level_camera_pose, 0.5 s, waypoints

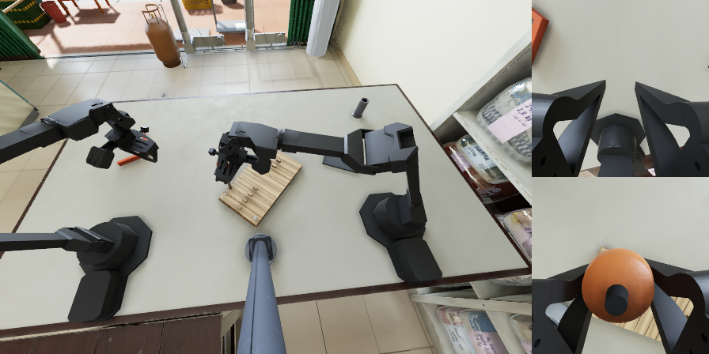R -132 515 316, -33 94 7, 20 0 98, 38. L -385 502 360, 0 100 1, 92 1 -39, 34. Head -6 60. Camera 652, 0 87 50, 100 0 0
R467629329467594507520500598038 L404626340500600501592501461034 E500500

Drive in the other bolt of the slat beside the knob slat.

R473628328448585511521500598033 L404626340500600501592501460033
